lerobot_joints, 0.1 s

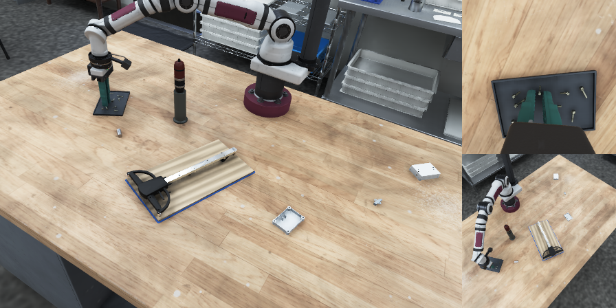R joints 53 70 48 -20 69 -3, 340 -451 775, 2 -5 -100, -93 -37 0, 10. Camera 1030 378 1448, -68 -33 -66, -50 86 8
{"j1.pos": 52.6, "j2.pos": 70.0, "j3.pos": 48.2, "j4.pos": -20.0, "j5.pos": 69.3, "j6.pos": -2.9, "grip.pos": 13}

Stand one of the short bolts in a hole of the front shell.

{"j1.pos": 52.6, "j2.pos": 70.1, "j3.pos": 48.3, "j4.pos": -19.9, "j5.pos": 68.9, "j6.pos": -2.6, "grip.pos": 13}
